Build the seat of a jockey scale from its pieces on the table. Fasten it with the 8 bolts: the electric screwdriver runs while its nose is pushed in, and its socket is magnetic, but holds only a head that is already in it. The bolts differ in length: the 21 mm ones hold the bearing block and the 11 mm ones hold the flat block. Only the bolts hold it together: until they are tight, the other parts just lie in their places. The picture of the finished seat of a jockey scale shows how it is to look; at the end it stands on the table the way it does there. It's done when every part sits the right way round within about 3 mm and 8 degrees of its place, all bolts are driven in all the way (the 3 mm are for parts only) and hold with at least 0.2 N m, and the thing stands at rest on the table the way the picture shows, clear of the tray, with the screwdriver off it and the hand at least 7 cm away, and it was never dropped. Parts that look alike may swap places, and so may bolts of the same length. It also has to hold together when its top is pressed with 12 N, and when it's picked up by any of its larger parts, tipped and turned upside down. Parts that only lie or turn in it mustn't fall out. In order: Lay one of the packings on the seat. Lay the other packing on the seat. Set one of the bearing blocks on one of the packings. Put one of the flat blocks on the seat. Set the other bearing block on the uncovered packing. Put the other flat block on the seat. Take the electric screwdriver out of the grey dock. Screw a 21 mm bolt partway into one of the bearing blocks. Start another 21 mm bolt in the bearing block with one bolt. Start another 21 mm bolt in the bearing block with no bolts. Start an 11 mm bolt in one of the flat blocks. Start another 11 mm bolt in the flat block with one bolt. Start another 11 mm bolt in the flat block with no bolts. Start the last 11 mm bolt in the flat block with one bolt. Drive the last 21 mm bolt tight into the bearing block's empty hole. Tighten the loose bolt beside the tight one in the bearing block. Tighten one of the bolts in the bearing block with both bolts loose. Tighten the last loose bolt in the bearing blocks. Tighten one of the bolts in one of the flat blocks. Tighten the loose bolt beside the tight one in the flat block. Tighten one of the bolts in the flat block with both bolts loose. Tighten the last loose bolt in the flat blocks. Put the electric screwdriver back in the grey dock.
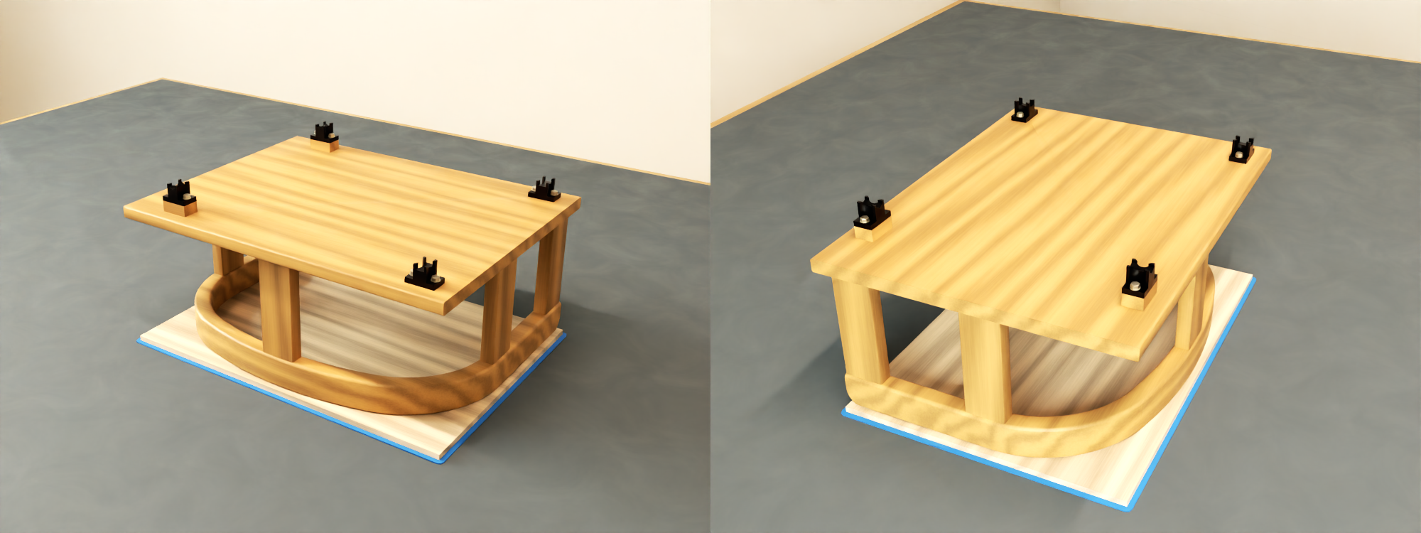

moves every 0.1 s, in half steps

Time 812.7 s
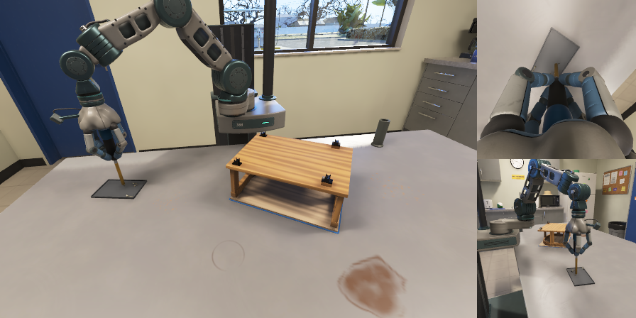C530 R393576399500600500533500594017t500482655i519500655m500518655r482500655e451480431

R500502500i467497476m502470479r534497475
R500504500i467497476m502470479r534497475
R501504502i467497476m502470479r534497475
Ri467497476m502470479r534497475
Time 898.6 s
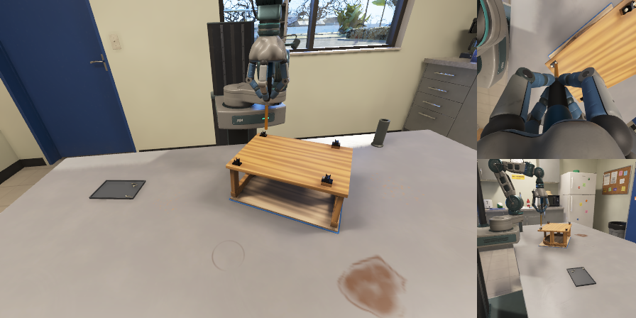C530 R518538421500600500466500406016t500483655i518500655m500518655r482500655e534463491

R474488495500508500500t501519489i468497477m504468477r531497479
R452486490500518500500t501519489i468497477m504468477r531497479
R427490485500528500500t501519489i468497477m504468477r531497479
R408496482500534500500t501519489i468497477m504468477r531497479
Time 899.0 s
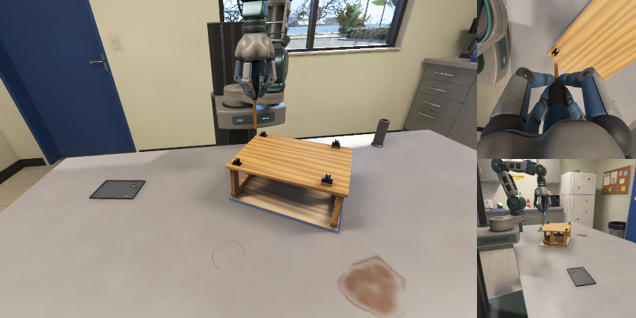C530 R505536419500600500451500413016t500483655i518500655m500518655r482500655e534463486

R397498478500538500500t501519489i468497477m504468477r531497479
R393500479500540500500t501519489i468497477m504468477r531497479
R393498479501536502500t501519489i468497477m504468477r531497479
R395498479501530502500t501519489i468497477m504468477r531497479
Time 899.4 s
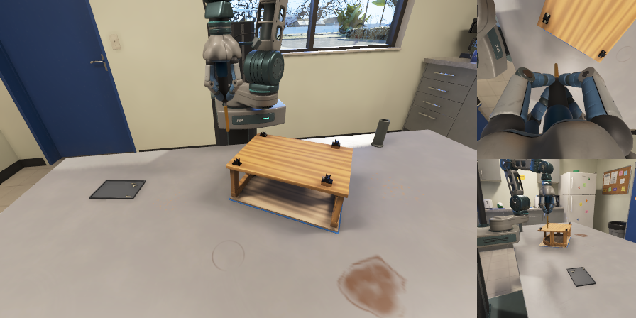C530 R482536414500600500429501429016t500483655i518500655m500518655r482500655e529460471

R398498476501518502500t501519489i468497477m504468477r531497479
R398498476499502502500t501519489i468497477m504468477r531497479
R399498478499488502500t501519489i468497477m504468477r531497479
R397498478500480500500t501519489i468497477m504468477r531497479
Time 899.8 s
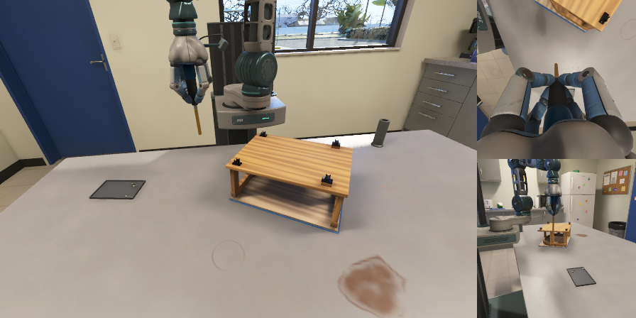C530 R460536410500600500430500429016t500483655i518500655m500518655r482500655e515459458

R397498478500476500500t501519489i468497477m504468477r531497479
R399498480499474502500t501519488i468497477m504468477r531497478
R404504481499476502500t501519488i468497477m504468477r531497478
R407514480498476501500t501519489i468497477m504468477r531497479
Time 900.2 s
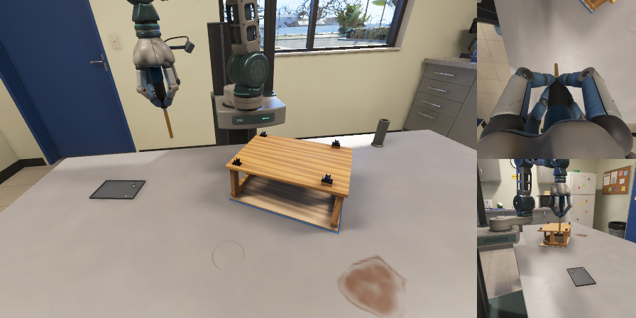C530 R438537405500600501444501417016t500483655i518500655m500518655r482500655e497459447

R412532480498476501500t501519489i468497477m504468477r531497479e429514459
R419550485499474502500t501519489i468497477m504468477r531497479
R428562486499474502500t501519488i468497477m504468477r531497478
R425566485499474502500t501519488i468497477m504468477r531497478
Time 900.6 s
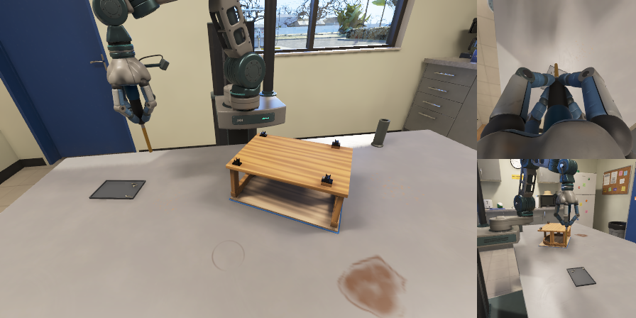C530 R420549402500600500461500408016t500483655i518500655m500518655r482500655e481463439

R425568483499476502500t501519489i468497477m504468477r531497479
R429568482500476500500t501519489i468497477m504468477r531497479
R429568484500474500500t501519489i468497477m504468477r531497479
R432568485499476502500t501519488i468497477m504468477r531497478
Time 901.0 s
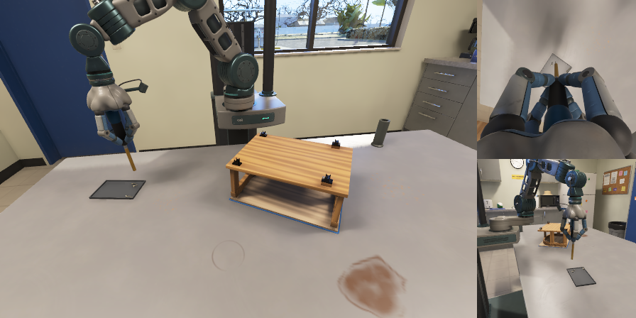C530 R404564399501600501479501402016t500483655i518500655m500518655r482500655e463470432

R447560488499482502500t501519488i468497477m504468477r531497478
R464548491499488502500t501519488i468497477m504468477r531497478
R482528495499492502500t501519489i468497477m504468477r531497479
R496512499t501519489i468497477m504468477r531497479
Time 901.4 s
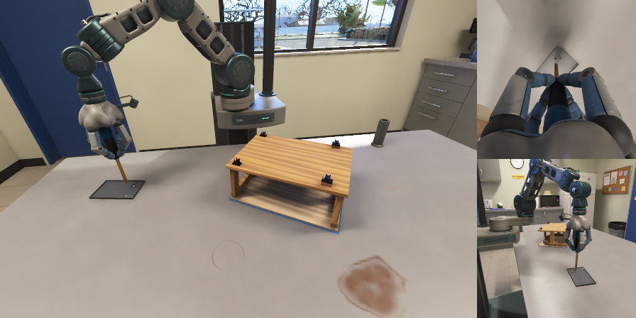C530 R397573397500600501488501401016t500483655i518500655m500518655r482500655e453476429

R502502499t501519489i468497477m504468477r531497479
Rt501519488i468497477m504468477r531497478
Rt501519488i468497477m504468477r531497478
Rt501519488i468497477m504468477r531497478
Rt501519489i468497477m504468477r531497479
Rt501519489i468498477m504468477r531497479
Rt501519489i468498477m504468477r531497479
Rt501519488i468498477m504468477r531497478
Rt501519488i468498477m504468477r531497478
